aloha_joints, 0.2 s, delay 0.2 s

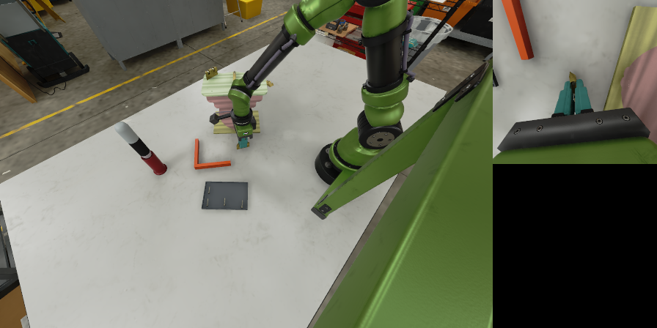R joints -29 27 1 118 -11 42 139, 318 183 787, 0 0 -100, 87 -49 0, 9. Camera 28 452 1291, 36 -36 -86, -71 -71 0
[-0.508, 0.465, 0.013, 2.052, -0.194, 0.730, 2.421, 0.10]

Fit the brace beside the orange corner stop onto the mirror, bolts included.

[-0.519, 0.413, 0.020, 2.010, -0.246, 0.847, 2.349, 0.07]
